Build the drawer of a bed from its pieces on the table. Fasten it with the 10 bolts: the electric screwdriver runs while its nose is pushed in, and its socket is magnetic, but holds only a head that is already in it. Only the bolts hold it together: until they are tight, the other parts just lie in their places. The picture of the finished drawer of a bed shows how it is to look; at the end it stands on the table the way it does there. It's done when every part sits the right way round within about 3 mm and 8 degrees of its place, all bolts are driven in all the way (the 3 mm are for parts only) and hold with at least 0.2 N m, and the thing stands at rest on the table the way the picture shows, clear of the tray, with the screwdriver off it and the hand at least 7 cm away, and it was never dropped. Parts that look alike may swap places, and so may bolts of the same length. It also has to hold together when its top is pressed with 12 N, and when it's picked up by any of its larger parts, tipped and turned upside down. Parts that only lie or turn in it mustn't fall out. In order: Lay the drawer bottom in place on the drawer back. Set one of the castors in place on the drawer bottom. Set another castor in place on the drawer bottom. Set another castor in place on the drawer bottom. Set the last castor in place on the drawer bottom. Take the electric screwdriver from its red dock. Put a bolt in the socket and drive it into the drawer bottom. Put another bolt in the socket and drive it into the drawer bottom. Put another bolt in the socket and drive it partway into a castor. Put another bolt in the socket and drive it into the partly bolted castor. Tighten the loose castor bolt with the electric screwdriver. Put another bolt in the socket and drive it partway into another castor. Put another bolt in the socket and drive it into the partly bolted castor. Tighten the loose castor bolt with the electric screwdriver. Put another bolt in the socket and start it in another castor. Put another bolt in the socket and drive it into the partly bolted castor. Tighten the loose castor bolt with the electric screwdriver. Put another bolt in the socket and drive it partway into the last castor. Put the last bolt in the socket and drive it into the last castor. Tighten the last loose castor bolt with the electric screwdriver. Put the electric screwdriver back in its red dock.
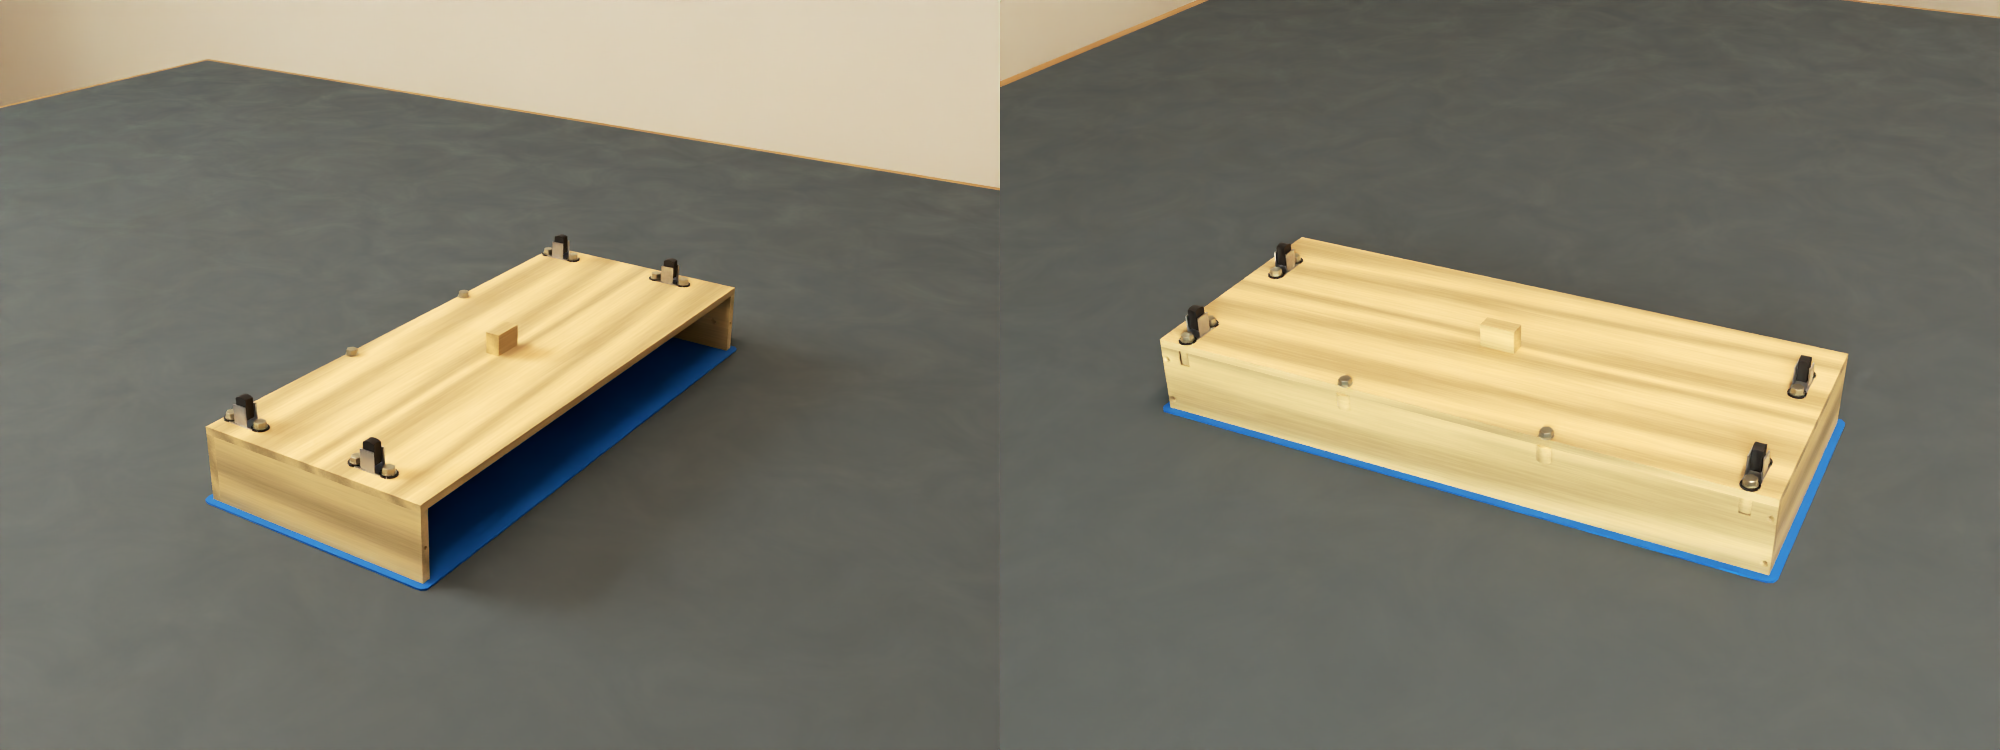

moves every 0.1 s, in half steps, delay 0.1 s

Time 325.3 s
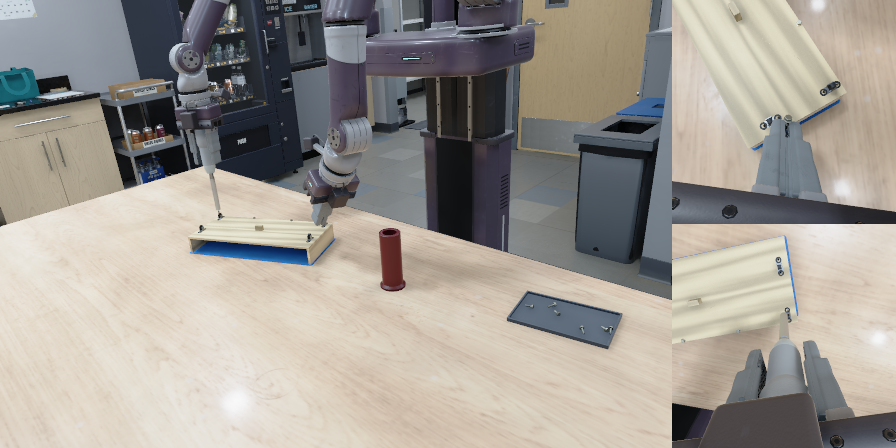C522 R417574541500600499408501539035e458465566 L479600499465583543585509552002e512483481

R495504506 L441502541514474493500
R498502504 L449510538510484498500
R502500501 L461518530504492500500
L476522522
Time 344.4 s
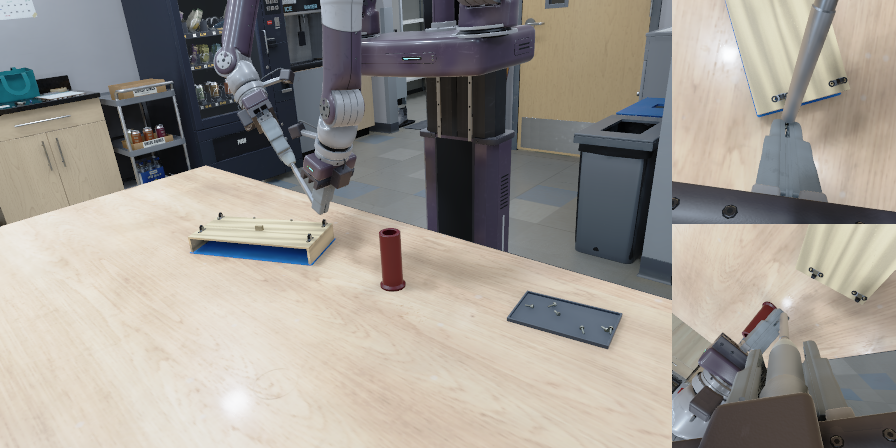C522 R467566509542577452501553585035e469461560 L483591492472591532574500567002e513472484

R502496501479462521500
R502496501469444534500
R502494501466438539500
R502494501466436539500
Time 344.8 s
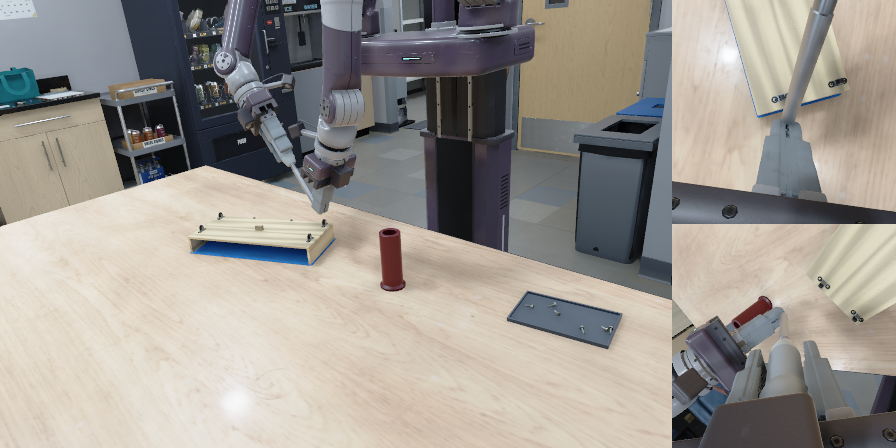C522 R467566509542576451467563571035e470462561 L483591492472591532574500567001e513471483

R502494501464436538500
R502496501464438538500
R502496501466436539500
R502496501472450531500
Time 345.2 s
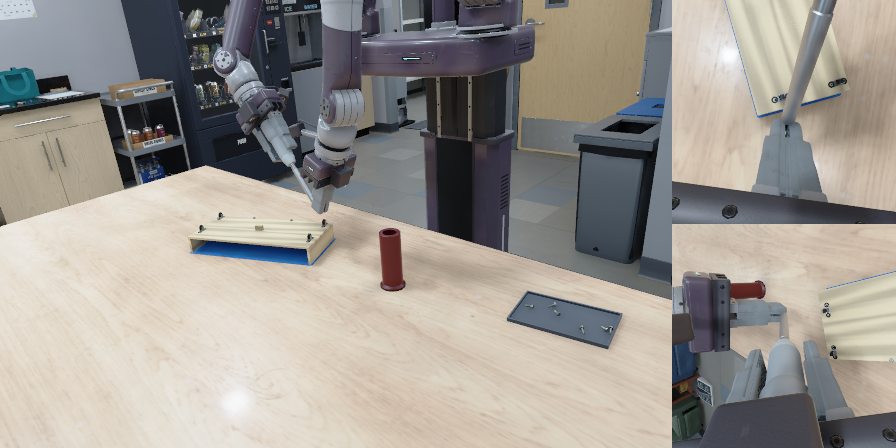C522 R467565508543576451424559527035e472464563 L483591492472591532574500567001e513471483

R501496503485474517500
hold
hold
hold
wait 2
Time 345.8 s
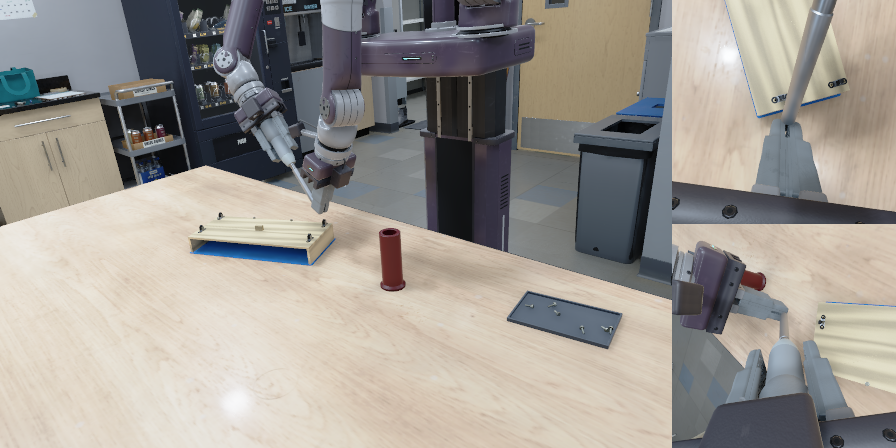C522 R467565508543576451415552507035e473464563 L482591492472591532574500567002e513471483

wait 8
L504500502500500500514
L504500502500500500507
R504498502
R504498502
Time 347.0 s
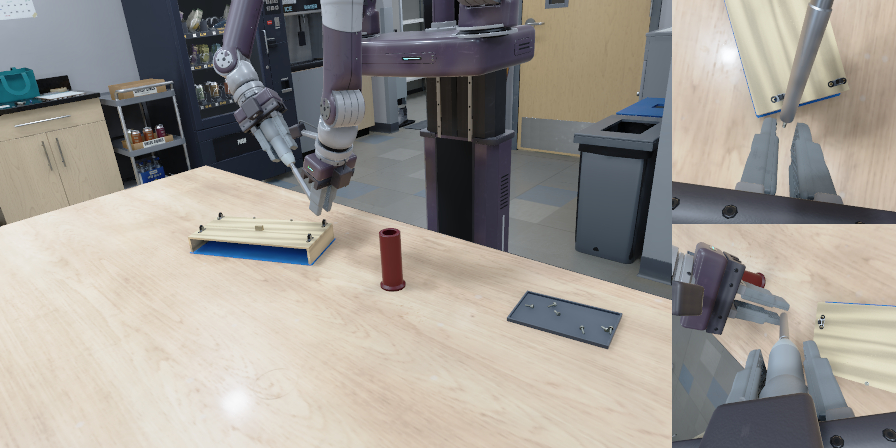C522 R467565508542577452415552507035e473464563 L483591492472591532574499567016e513472483

hold
hold
R501494503 L503498499
R498490504 L507496494
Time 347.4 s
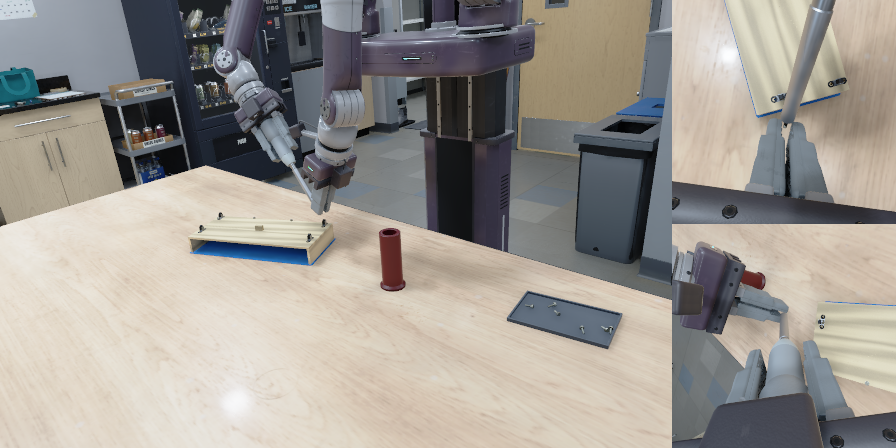C522 R467565508542577452415552507035e473464563 L483591492472591532574499567007e513472483

R497486507 L511494490
R492480512 L516492485
R489482515502500501500 L521492483498502499500
R488488516503502504500 L526496483498506499500
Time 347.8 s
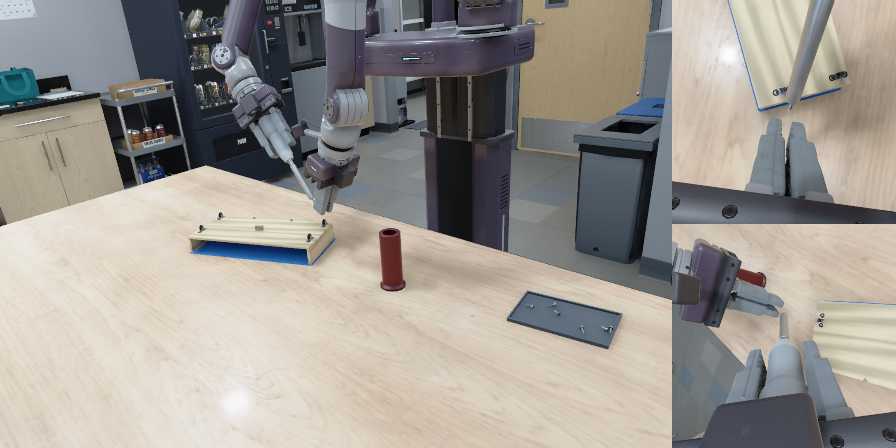C522 R466563510542577451415552507035e472462565 L485590490472590532574499567007e515471481

R481496522507504508500 L536502479496510498500
R469500532513506510500 L556506469495516497500
R457500540516506514500 L572508459493522497500
R446502545520508518500 L581508454494524495500
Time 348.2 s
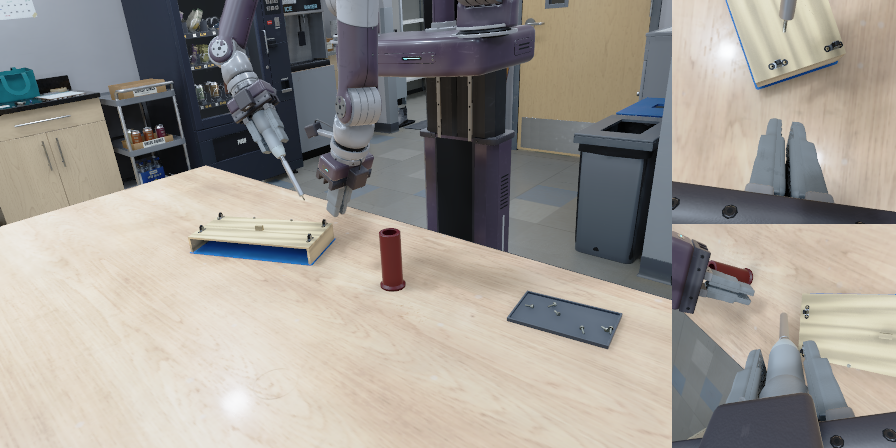C522 R461562515537581455413547512035e472459567 L493591484475592532579500561007e519470476

R439504549524508520500 L587506457495526496500
R439504551524508520500 L593508457495526497500
R439504551524508520500 L596510456496528498500
R440506547525508518500 L595512452496528500500
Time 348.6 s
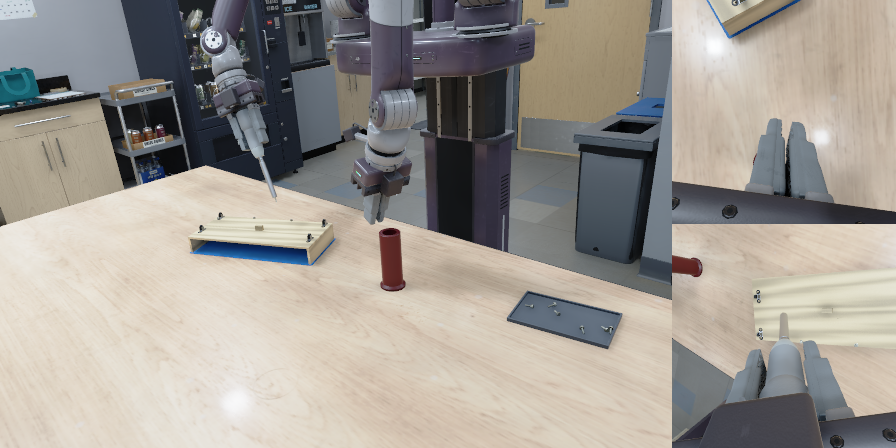C522 R448563525523592467408532524035e470456569 L511593474483593532589501545007e530471467

R437508545525508516500 L594512447495526502500
R431508552527506517500 L586508443494526504500
R431512549525506518500 L578508442491528505500
R436518543522506515500 L575508440489530506500
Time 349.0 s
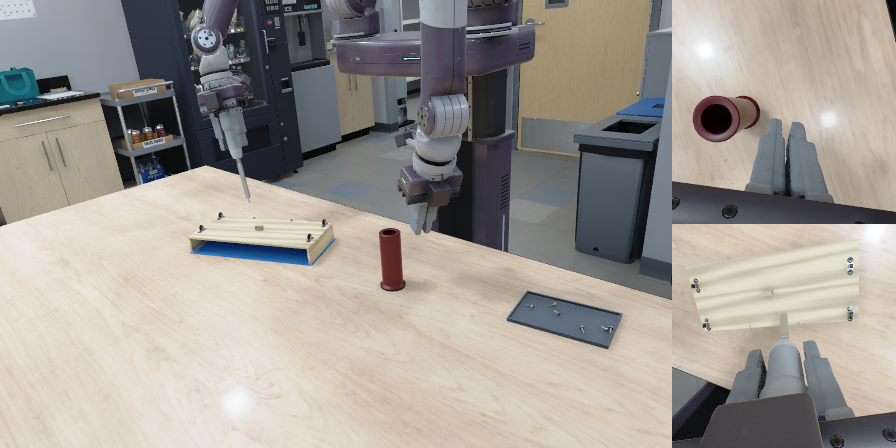C522 R434565536510598485407514533035e466455569 L531595462487594532596505526007e545473457

R447522533517506510500 L574508437485534504500
R462524524512504508500 L578508433479538501500
R479522517506502505500 L580508429477542498500
R490518511 L581512427475544497500
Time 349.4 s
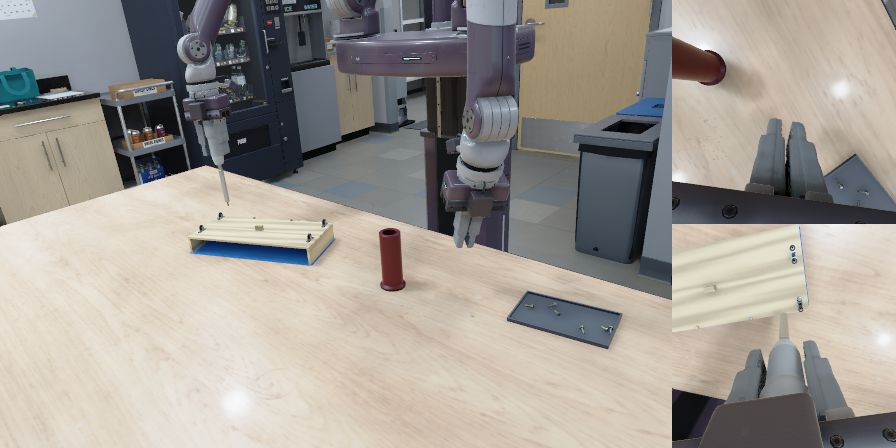C522 R423571543502600498408502538035e461460568 L547597448490596525599510500007e558475453

R496510505 L580516429476544495500
L577518430477542493500
R501498503 L567522437478536494500
L555526449482526496500
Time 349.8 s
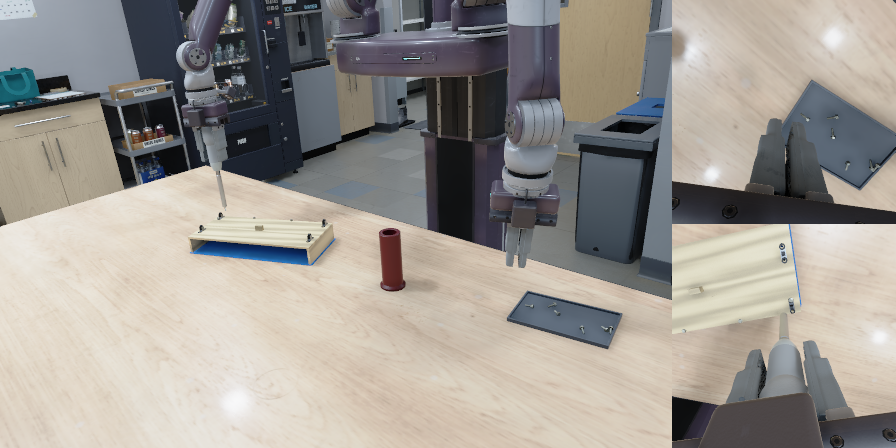C522 R421574544501600499408501538035e459463568 L565601432497599510594506467007e569478450

L542530462486518496500
L530534474492510498500
L521530483
L514520489
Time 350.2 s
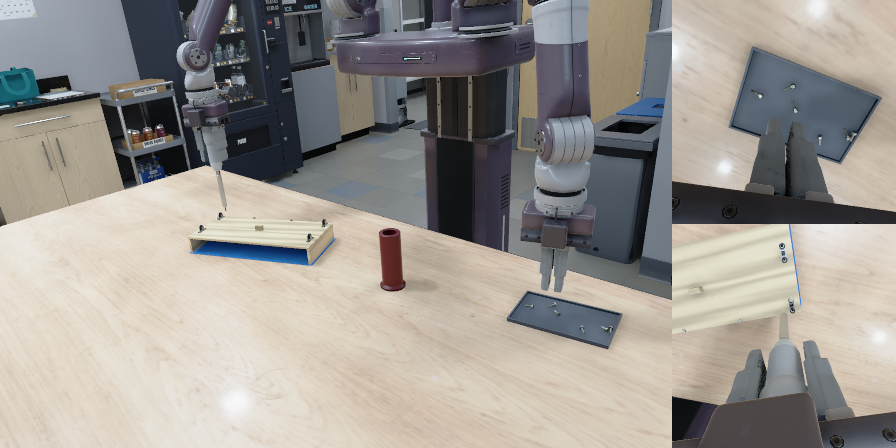C522 R421574544501600499408501538035e459463568 L574608423500600501588501453007e575486449

L509510495
hold
hold
hold
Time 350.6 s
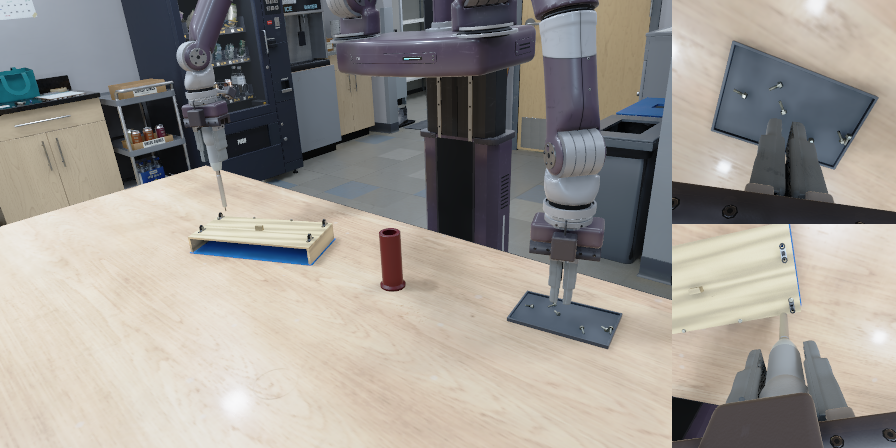C522 R421574544501600499408501538035e459463568 L576611421500600501588501453007e576490449

hold
hold
hold
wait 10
L499492502498502499500
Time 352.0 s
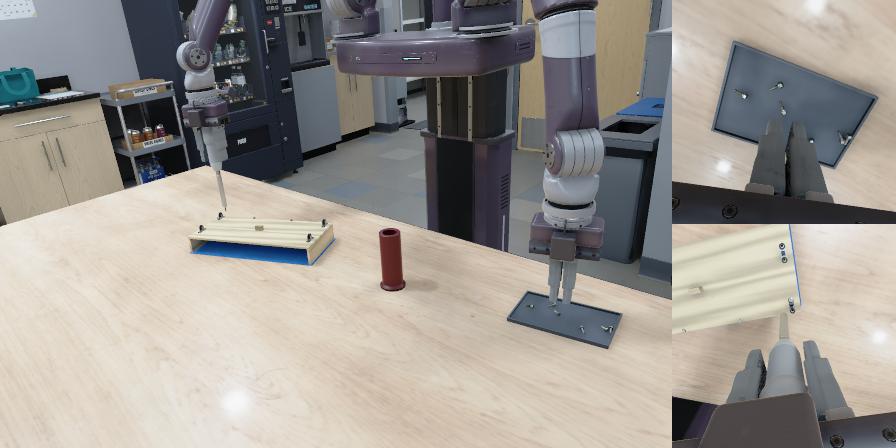C522 R421574544501600499408501538035e459463568 L576611421500600501588500453007e576489449

L499484502498504499500
L501472503500506500500
L502464505500508500500
L505456504500510500500
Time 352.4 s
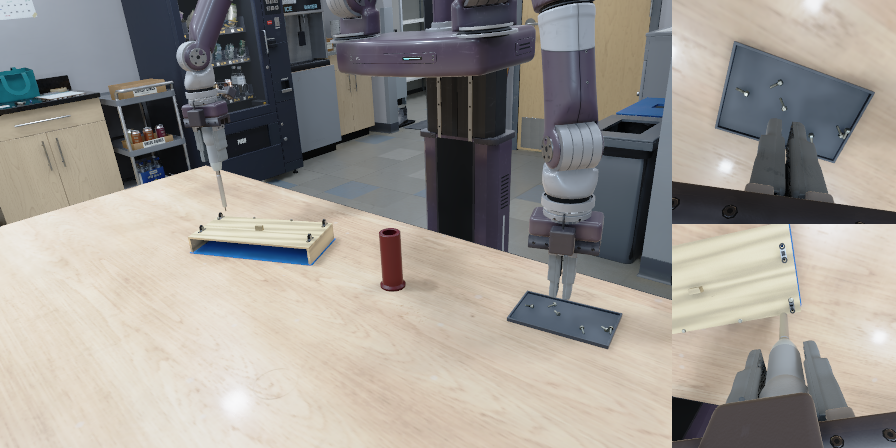C522 R421574544501600499408501538035e459463568 L576608422500600500587500450007e576486449

L508450502500510500500
L506450501500510500500
L504454502500510500500
L503456504500510500500
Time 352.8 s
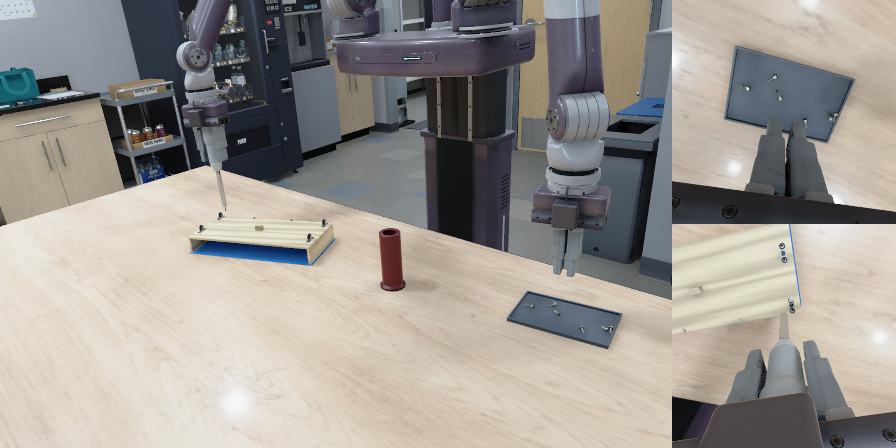C522 R421574544501600499408501538035e459463568 L577598422500600500583499444007e577477450

L503460504500510500500
L503472504
L503482504501504498500
hold
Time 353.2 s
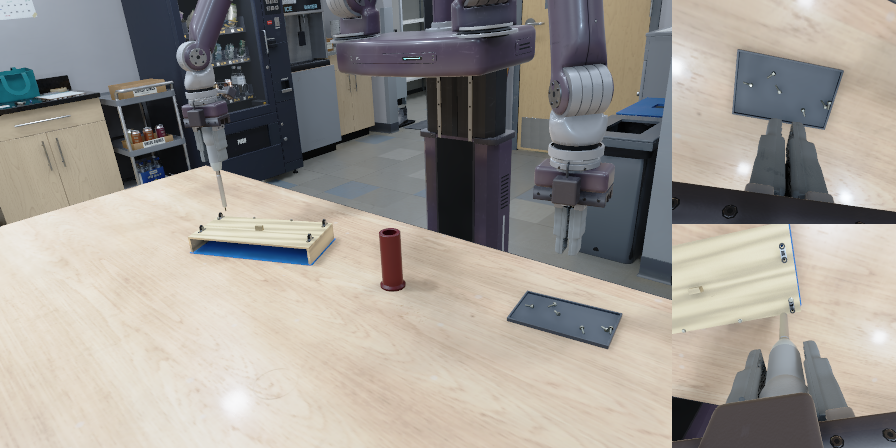C522 R421574544501600499408501538035e459463568 L578590422500600499579499439007e577469452

hold
hold
hold
hold
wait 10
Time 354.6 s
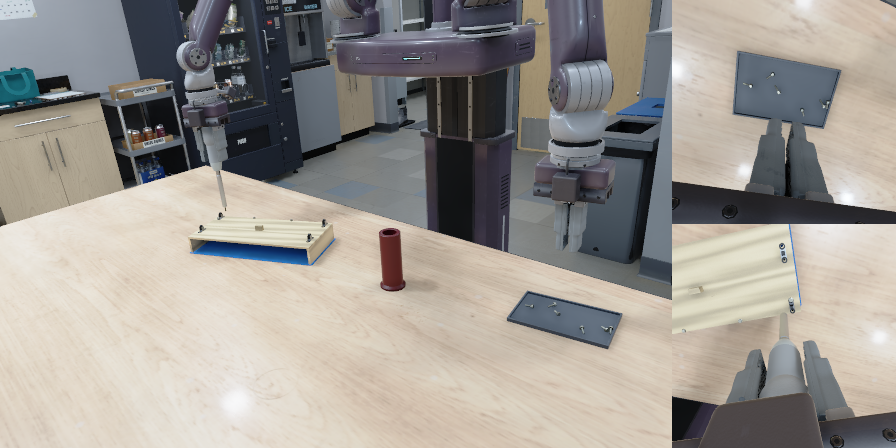C522 R421574544501600499408501538035e459463568 L578589422501600500578499438007e577469452

hold
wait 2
L501500503499504502500
L498504504499510502500
L497510507500522500500
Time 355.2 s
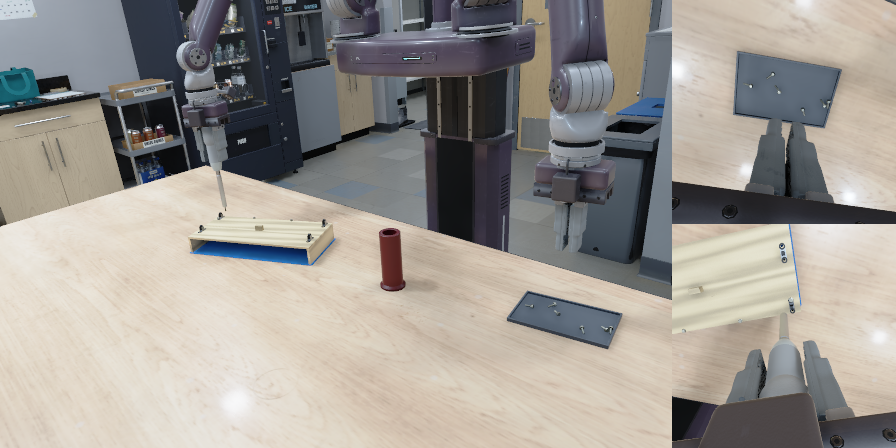C522 R421574544501600499408501538035e459463568 L578590422500600500577499436007e577469452

L497514512500536500500
L496520514502546501500
L494524517502554501500
L492528518500558500500
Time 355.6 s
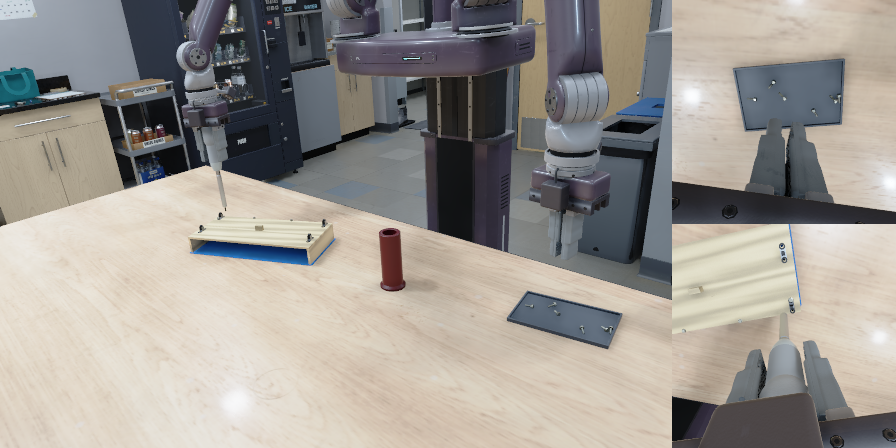C522 R421574544501600499408501538035e459463568 L577594424500600501555501416007e577472451

L492530518500556500500
L494534517499548502500
L494540517499536502500
L496542514498524499500
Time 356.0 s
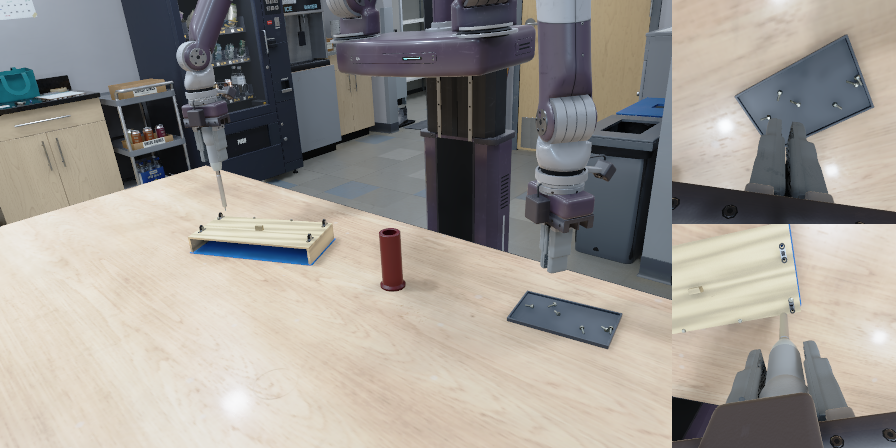C522 R421574544501600499408501538035e459463568 L575602428500600501519501402007e576477450

L495540511498512499500
L496530509
L497516505
L500508504
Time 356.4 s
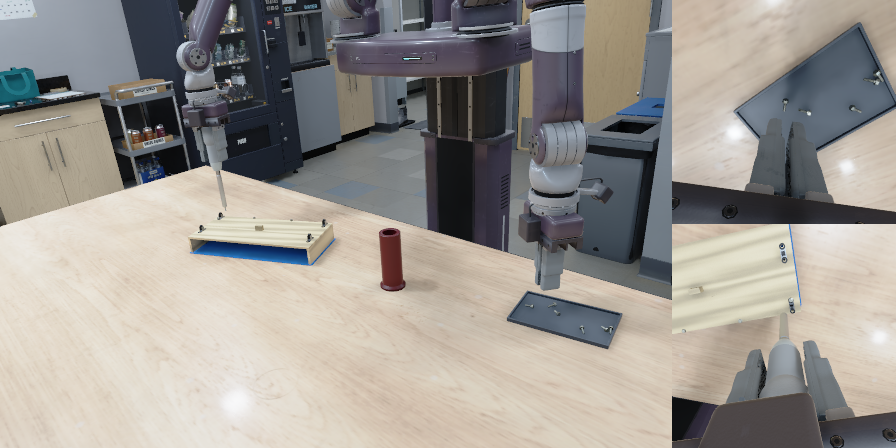C522 R421574544501600499408501538035e459463568 L574610430500600501510501401007e575485450

hold
hold
hold
hold
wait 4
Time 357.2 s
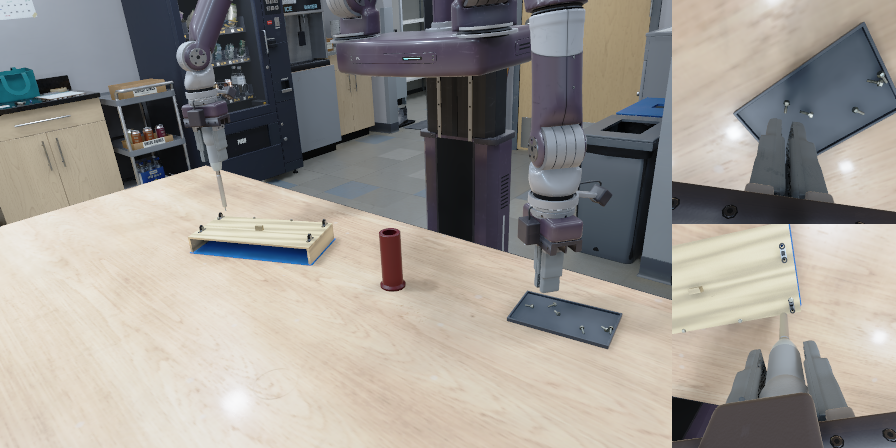C522 R421574544501600499408501538035e459463568 L574611430500600500511500401007e575486449

hold
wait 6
L499502502
L499508502
L499518502500498500500
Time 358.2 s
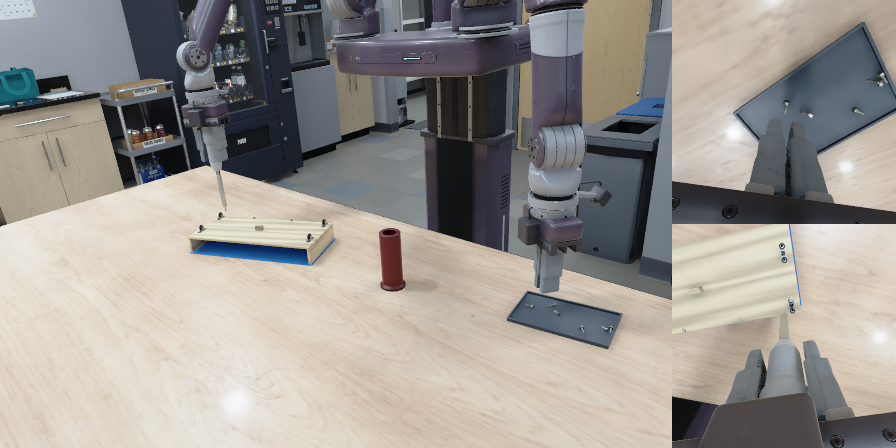C522 R421574544501600499408501538035e459463568 L574611430500600500511500401007e574487449

L499526502500496500500
L499526502500496500500
L498520504
L501514503
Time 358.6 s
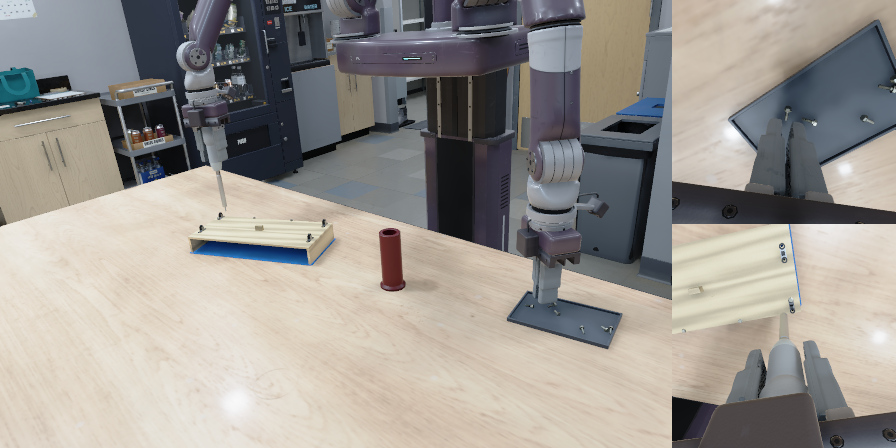C522 R421574544501600499408501538035e459463568 L574616430500600501513501401007e574492449

L504512502
L504510502
L501504503
L501500503
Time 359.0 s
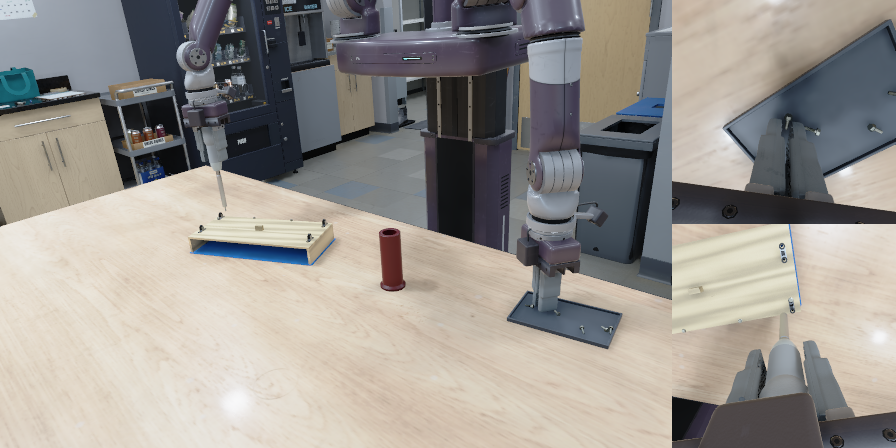C522 R421574544501600499408501538035e459463568 L574620430500600501513501401007e574496449

hold
hold
hold
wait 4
L501498503500500500493
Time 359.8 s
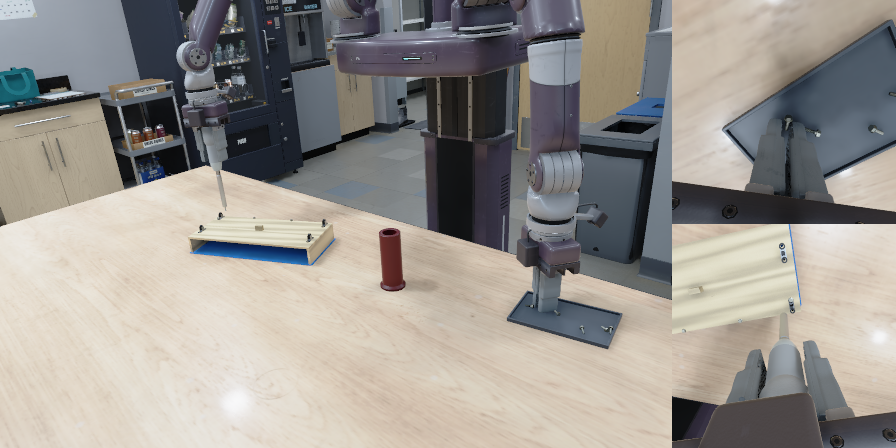C522 R421574544501600499408501538035e459463568 L574620430500600501513501401008e574496449

hold
hold
hold
hold
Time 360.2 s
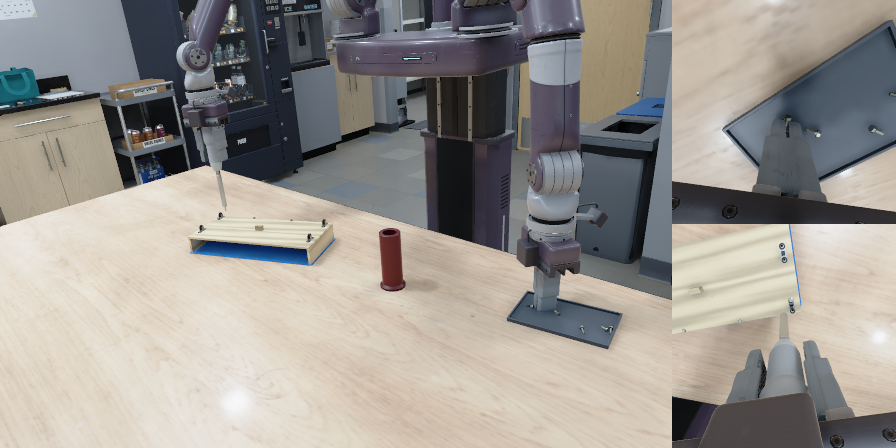C522 R421574544501600499408501538035e459463568 L574620430500600501513501401001e574496449

hold
hold
hold
hold
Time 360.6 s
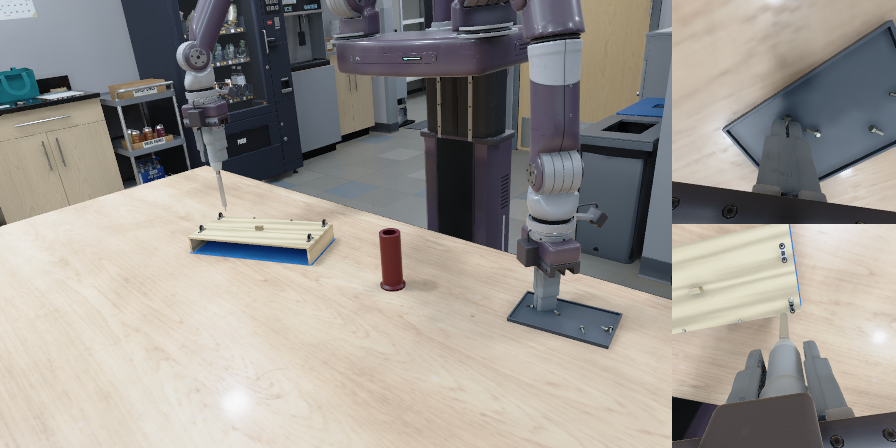C522 R421574544501600499408501538035e459463568 L574620430500600501513501401001e574496449

hold
hold
hold
hold
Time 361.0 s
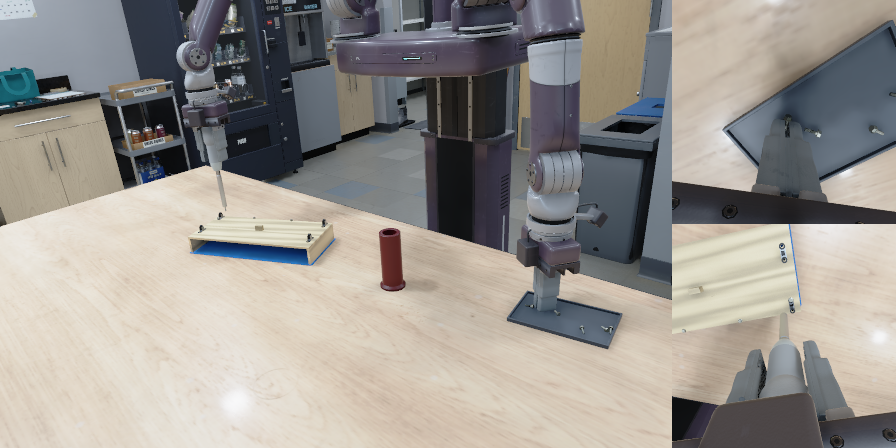C522 R421574544501600499408501538035e459463568 L574620430500600501513501401002e574496450

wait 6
L499492502
L499482502
L497466505
L494450508
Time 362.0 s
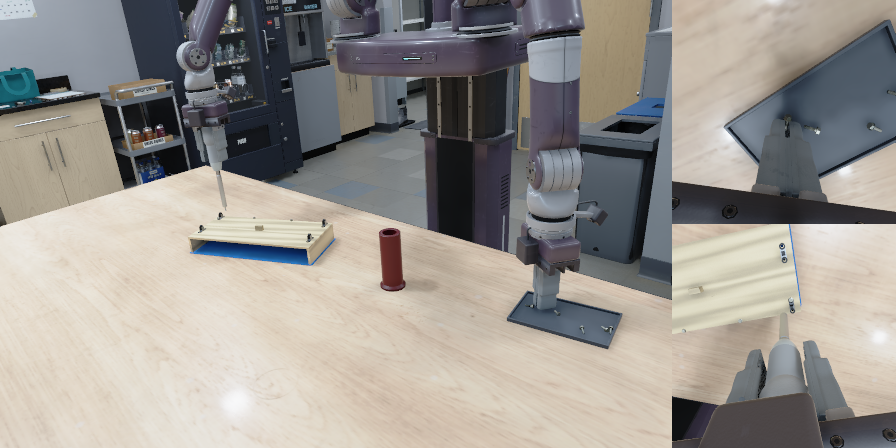C522 R421574544501600499408501538035e459463568 L574618430500600501513501401002e574494449

L486440511500498500500
L479436517502496501500
L470442530507488499500
L459454545514478498500
